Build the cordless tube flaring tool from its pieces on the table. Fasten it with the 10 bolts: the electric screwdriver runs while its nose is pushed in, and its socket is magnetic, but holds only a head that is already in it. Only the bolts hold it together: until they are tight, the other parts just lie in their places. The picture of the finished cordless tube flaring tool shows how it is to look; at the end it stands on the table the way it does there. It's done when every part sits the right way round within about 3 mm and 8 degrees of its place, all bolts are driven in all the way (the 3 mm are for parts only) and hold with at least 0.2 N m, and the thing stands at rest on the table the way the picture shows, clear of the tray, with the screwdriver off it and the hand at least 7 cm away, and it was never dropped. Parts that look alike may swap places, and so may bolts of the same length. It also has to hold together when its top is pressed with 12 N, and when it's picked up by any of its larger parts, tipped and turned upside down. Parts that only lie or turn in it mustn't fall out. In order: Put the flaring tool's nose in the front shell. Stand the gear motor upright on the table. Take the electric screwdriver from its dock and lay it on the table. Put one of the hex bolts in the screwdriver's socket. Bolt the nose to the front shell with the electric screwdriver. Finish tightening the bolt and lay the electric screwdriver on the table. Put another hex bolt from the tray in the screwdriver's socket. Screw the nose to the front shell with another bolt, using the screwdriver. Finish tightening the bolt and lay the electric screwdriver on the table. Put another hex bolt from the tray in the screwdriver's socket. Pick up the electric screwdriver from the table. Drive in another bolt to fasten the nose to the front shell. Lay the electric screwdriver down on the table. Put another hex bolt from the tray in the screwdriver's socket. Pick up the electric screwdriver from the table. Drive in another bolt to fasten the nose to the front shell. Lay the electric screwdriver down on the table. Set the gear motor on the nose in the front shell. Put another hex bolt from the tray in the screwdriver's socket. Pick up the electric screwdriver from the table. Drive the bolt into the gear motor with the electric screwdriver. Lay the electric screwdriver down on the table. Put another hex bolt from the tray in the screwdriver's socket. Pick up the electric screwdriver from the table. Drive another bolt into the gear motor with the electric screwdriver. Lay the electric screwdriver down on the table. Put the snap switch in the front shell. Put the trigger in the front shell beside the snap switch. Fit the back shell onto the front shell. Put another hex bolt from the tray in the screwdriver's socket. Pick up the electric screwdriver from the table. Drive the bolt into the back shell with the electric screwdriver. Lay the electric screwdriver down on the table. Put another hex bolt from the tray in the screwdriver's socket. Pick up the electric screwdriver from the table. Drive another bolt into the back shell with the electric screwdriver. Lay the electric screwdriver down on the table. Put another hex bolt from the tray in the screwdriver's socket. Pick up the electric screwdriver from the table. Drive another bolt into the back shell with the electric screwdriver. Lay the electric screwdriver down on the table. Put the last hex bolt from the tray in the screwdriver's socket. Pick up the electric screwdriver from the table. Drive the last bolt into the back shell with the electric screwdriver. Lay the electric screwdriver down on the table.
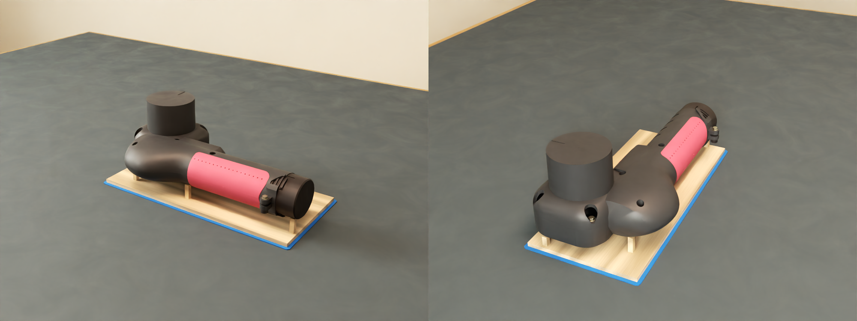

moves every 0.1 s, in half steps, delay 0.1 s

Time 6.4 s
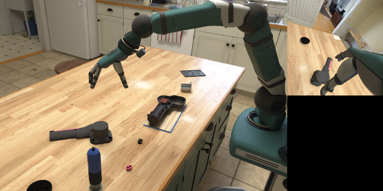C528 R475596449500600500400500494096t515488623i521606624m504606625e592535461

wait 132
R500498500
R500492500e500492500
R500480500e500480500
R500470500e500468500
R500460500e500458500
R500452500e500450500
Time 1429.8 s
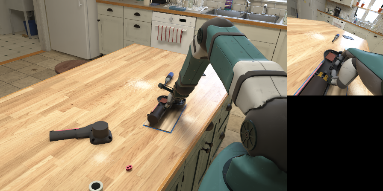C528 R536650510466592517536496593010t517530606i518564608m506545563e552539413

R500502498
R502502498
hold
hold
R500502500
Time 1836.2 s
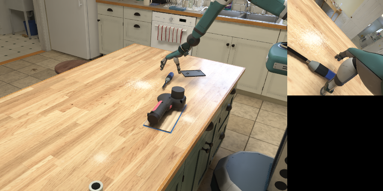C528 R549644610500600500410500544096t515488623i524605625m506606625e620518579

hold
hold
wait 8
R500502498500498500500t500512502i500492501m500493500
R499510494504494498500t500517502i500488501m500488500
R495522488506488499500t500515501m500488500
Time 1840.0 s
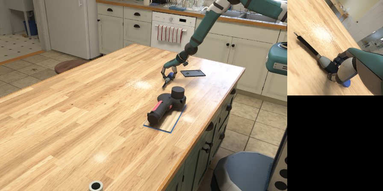C528 R547657607502600506406500533026t515526624i523567625m506567625e615528579

hold
Rt503528490
hold
hold
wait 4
R504486496
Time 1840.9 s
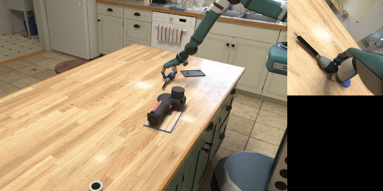C528 R547657607502600507406500533026t515525624i524566625m506566625e615528579

R507466489500498500500
R500438482506490501500
R486418475512478499500
R472418471520466496500
R463430469526458496500
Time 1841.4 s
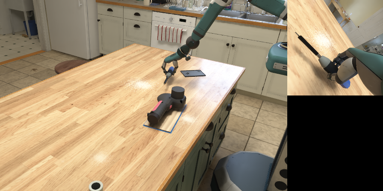C528 R546642602502599515402499519026t516525624i524566625m506566625e619516574

R459442460528454499500t501529490
R462446450530454501500
R467446441530454503500
R474446433530456505500
R480446428530456507500
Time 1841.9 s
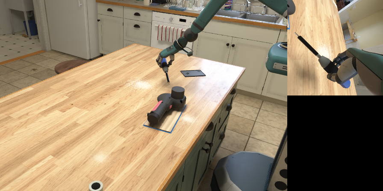C528 R537629592492592538402499482026t516525624i524566625m506566625e620510567

R485444424531456511500
R493444421533458515500
R503446418533460517500
R512448415532462519500
R518448413532464523500
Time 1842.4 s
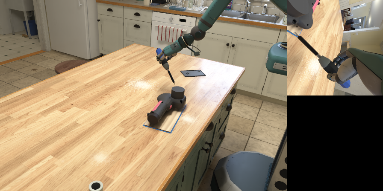C528 R534615573464576555416499446026t516525624i524566625m506566625e624501556

R526450414532466527500
R534454417532468529500
R543458424531470531500
R553462428531472533500
R558468431529474537500
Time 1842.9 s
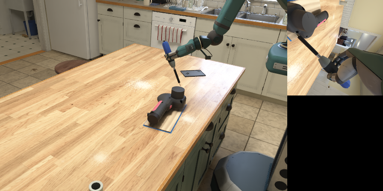C528 R542601550429542557437499422026t516525624i524566625m506566625e630494545

R564470435528476541500
R567478442528480543500
R573490448528482545500t500529490
R564508456521486538500i498486496
R549526464514490525500
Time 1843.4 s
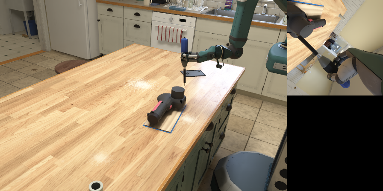C528 R557594536413503549451500413026t516525624i524566625m506566625e626499538

R530534475507494515500
R518532483503496506500
R509520491
R504508496
R500502500500500500500
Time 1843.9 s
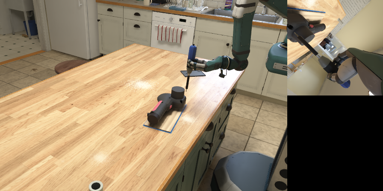C528 R563601531411493544455500410026t515525624i523566625m506566625e617512532

hold
hold
R502498500
hold
hold
hold
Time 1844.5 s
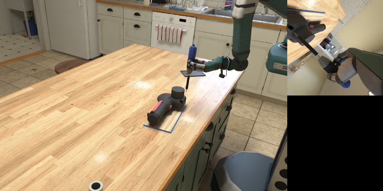C528 R563601531411493544456500410026t515525624i523566625m506566625e617512532

hold
hold
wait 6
Rt500528490
R498500498
R496504496502500498500m499484493
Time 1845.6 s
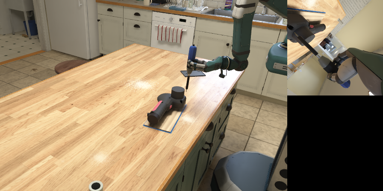C528 R563601531411493544455500410026t515525624i523566625m506566625e617512532

R494508495
R495508493502498498500
R497508494
R498508498
R500510500
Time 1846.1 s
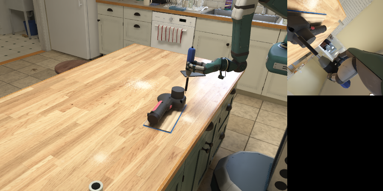C528 R562603529410493544456502410026t515525624i523566625m505566625e616513531

R500510500
R500512500
R500512500t499528490
R498510500
R498508498
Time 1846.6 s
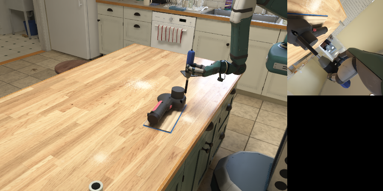C528 R562607529410493544456502410026t515525624i523566625m505566625e614517531

Rm500484493
hold
Rt501529490
hold
hold
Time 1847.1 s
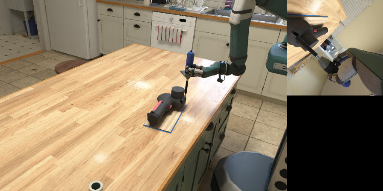C528 R561607529410493543456502410026t514525624i523566625m506566625e614518531

hold
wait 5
Rt502529490
hold
hold
hold
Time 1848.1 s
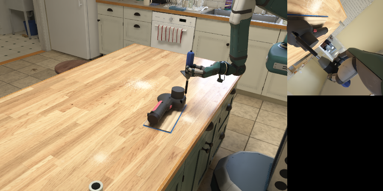C528 R561607529410493543456502410026t514525624i523566625m506566625e614518531

hold
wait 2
R500496502496500502500
R502494502494500503500
R502494502494500503500
hold
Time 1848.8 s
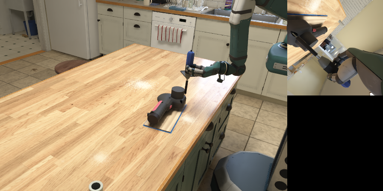C528 R562607529410493544456498410026t514525624i523566625m506566625e613518531

hold
hold
hold
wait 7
Rt502529490
hold
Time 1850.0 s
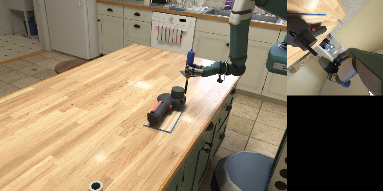C528 R562607529410493544456497410026t515525624i523566625m506566625e613518531

hold
R500502500
R502504500
R502506500
R502506500
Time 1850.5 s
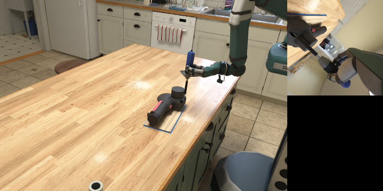C528 R562608529410493544456497410026t515525624i523566625m506566625e613519531

R500506500
R500506500
R500506500
hold
hold
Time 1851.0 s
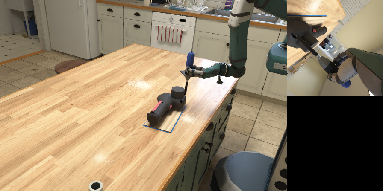C528 R562609529410493544456497410026t514525624i523566625m506566625e612521531

Rm499484492
hold
hold
Rt503529490m500484493
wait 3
R500496500
R502490500
R502490500
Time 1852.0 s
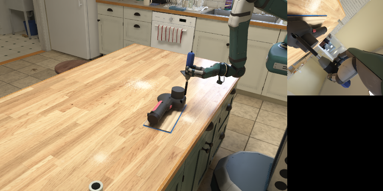C528 R562608529410493544456497410026t515524624i523566625m506565625e613520531

R500490500
hold
hold
hold
hold
hold
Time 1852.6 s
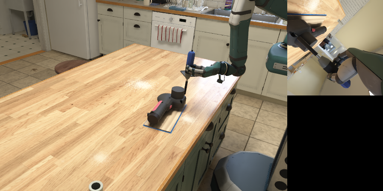C528 R562607529410493544456497410026t516524624i523566625m506565625e613519531

Rt501529490
hold
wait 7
R502498502
R506498505
R507498507
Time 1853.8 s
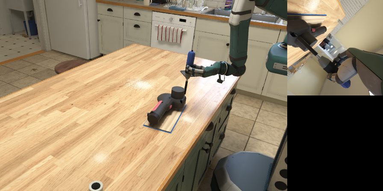C528 R562607530410493544456497410026t515524624i523566625m506565625e613519531

hold
R502498502500500500500
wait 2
Rt500529490
Ri499487496
hold
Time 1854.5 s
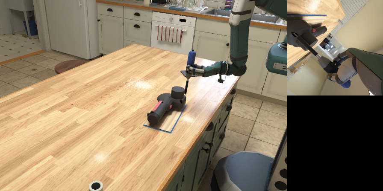C528 R563607530410493544456498410026t515524624i523566625m506565625e613519531

hold
hold
Rt501529490
hold
hold
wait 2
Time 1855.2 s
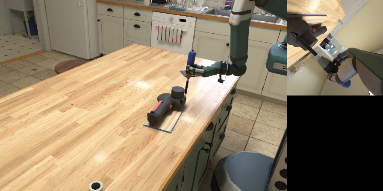C528 R563607530410493544456497410026t515524624i524566625m506566625e613519531

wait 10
R500500500
R496502498
R496504498
R498506498
R500508500
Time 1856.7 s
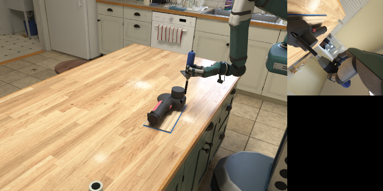C528 R562608530410493544456497410026t515524624i524566625m506566625e613519531

R500508500
hold
R500500500
hold
hold
hold
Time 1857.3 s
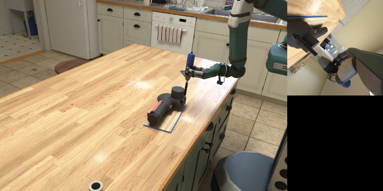C528 R562609530410493544456497410026t515524624i524566625m506565625e612521531

hold
hold
hold
hold
hold
hold
Rt502529490
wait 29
Ri498486496
hold
hold
hold
hold
hold
hold
hold
hold
hold
hold
hold
hold
hold
Rm499485494
hold
hold
hold
hold
hold
hold
R500504500t502532489i497485495m499483493
R502510500t502532488i497484495
R502514502
R502514502m500483492
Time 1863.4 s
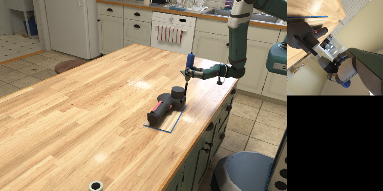C528 R562611530410493544456497410026t515525624i523566625m506566625e611523531

R502512500
Rt503532488
hold
hold
R502508500
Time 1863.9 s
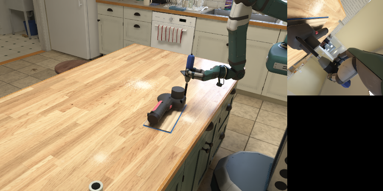C528 R562612530410493544456497410026t514525624i523566625m507566625e611524531

R500508500
R500508500
Rt504532488
hold
R502508500m498483492
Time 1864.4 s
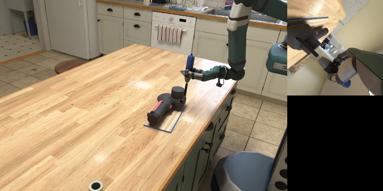C528 R562612530410493544456497410026t514525624i523565625m507566625e610525530

hold
R502506502
hold
R500506502
hold
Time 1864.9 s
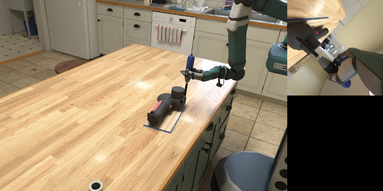C528 R562612530410493544456497410026t514525624i523565625m505566625e610525530

hold
R502508502
hold
hold
R502506500t505532488i499484494
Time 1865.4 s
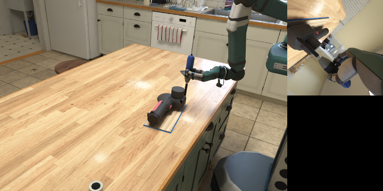C528 R562613530410493544456497410026t514525624i523566625m505566625e610525530

hold
hold
Rt505533488
Ri498485495
hold
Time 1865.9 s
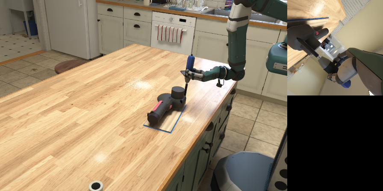C528 R562613530410493544456497410026t514524624i524565625m505565625e610525530

hold
hold
hold
hold
hold
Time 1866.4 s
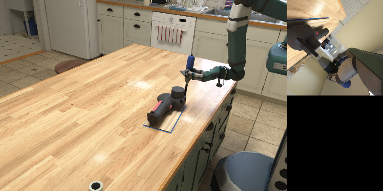C528 R562613530410493544456497410026t514524624i523565625m505565625e610525530

hold
hold
hold
hold
hold
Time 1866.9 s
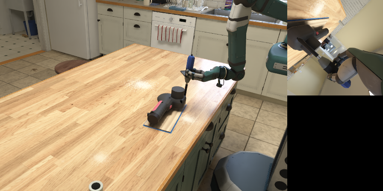C528 R562613530410493544456497410026t514524624i523565625m505565625e610525530

hold
hold
R502508502
R502510502
R500512500
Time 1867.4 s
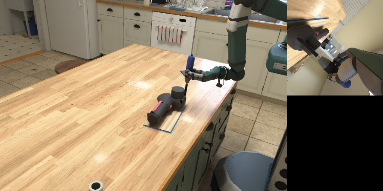C528 R562613530410493544456497410026t514524624i523565625m505565625e610526530

hold
hold
hold
hold
R502508500
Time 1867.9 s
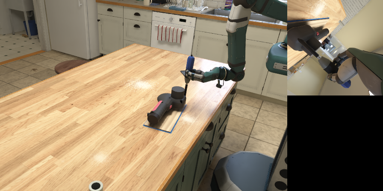C528 R562614530410493544456497410026t514524624i523565625m505565625e610526530

hold
R502508502t505535486m500485494
Rm500486495
Rt506534487m500484493
Ri498484495
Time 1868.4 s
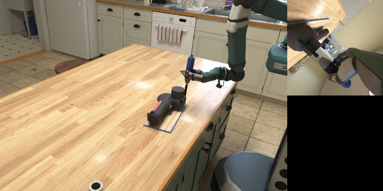C528 R562614529410493544456497410026t514525624i523565625m505565625e610527530

hold
hold
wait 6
R500498502
R500492502
R500492502
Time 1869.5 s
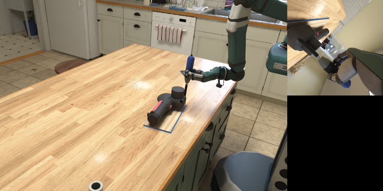C528 R562613530410493544456497410026t515525624i523566625m506566625e610525531

R502496500
hold
R500498500
hold
hold
hold
